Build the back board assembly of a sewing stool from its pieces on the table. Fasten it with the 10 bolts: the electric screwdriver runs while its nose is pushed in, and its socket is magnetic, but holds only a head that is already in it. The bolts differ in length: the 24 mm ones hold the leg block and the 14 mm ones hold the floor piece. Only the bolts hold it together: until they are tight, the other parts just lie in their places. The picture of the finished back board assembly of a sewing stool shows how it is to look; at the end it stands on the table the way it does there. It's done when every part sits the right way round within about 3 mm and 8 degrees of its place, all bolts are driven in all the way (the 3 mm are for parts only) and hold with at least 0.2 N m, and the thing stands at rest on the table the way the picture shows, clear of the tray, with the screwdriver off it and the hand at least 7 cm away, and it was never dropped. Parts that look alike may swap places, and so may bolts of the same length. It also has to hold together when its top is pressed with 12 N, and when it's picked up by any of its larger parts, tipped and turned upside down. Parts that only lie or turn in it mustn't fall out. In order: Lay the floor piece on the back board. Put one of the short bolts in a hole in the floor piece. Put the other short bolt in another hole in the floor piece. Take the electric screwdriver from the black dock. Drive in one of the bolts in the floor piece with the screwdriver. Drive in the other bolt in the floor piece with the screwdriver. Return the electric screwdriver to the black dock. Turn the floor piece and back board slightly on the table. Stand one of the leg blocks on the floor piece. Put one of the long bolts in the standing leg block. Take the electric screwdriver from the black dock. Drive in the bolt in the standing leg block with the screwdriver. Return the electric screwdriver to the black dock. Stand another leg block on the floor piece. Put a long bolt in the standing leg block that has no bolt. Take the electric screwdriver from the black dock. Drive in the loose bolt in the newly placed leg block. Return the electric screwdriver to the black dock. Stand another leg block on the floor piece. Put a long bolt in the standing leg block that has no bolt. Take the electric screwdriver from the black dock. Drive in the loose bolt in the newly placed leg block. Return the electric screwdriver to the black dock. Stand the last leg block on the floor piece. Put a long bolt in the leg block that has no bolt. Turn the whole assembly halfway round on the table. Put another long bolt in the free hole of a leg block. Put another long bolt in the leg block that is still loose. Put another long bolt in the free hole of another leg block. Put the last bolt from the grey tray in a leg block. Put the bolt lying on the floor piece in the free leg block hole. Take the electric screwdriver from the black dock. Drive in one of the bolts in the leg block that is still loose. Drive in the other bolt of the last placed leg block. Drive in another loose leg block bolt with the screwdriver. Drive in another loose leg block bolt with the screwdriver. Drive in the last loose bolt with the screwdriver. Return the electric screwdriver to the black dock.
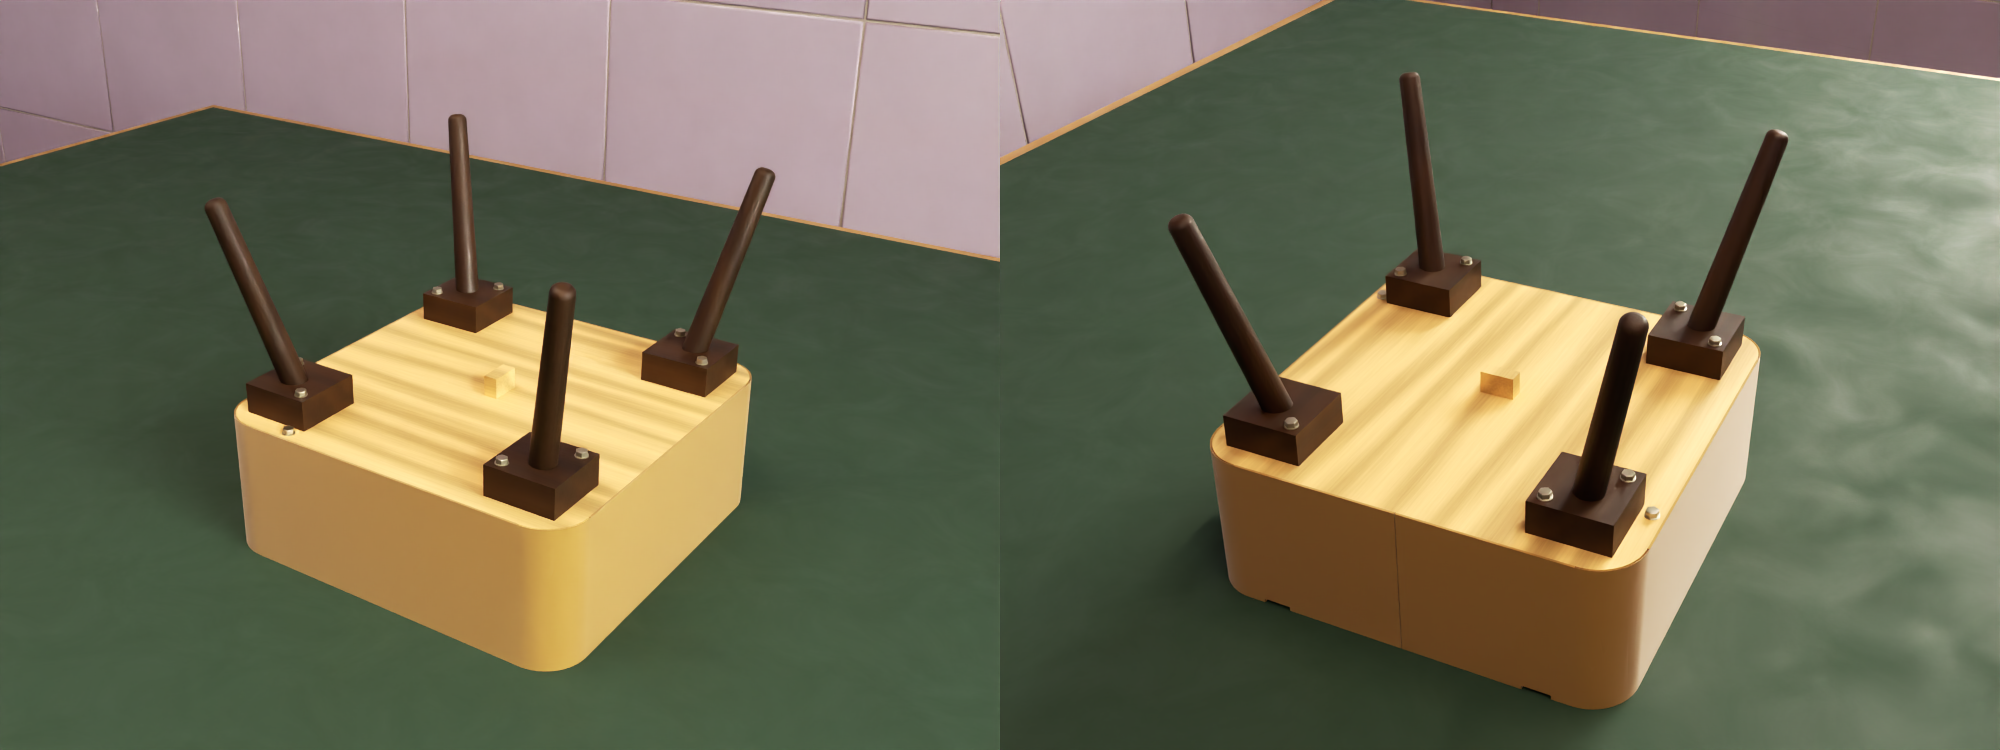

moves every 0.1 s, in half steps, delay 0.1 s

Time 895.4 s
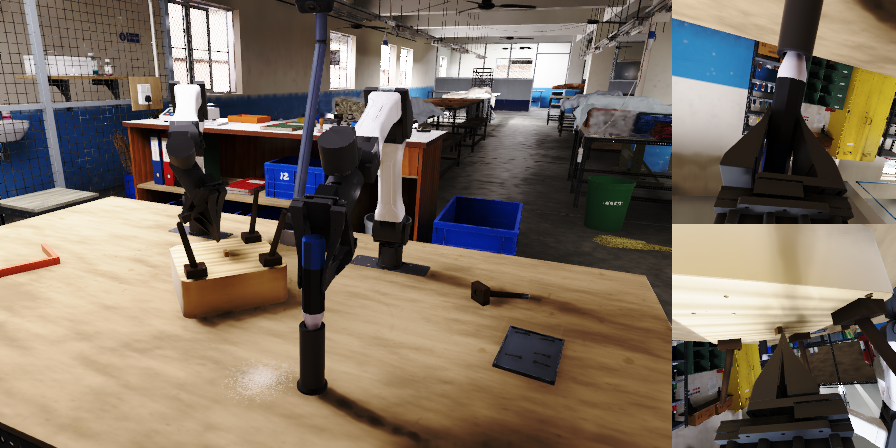C517 R437585498561564454560501580000 L492570402469542415594500465033

L495460480483498506500
hold
L497460480
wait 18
L496464482485500505500
L499486490492500503500
L499506496500500500500
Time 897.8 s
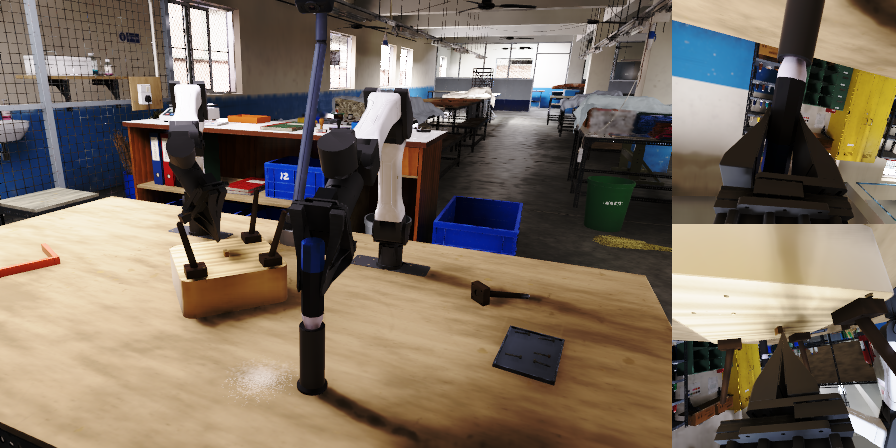C517 R437585498561564454560501580000 L492571402469542415594500465033

L499506498
L499506498500498500525
hold
hold
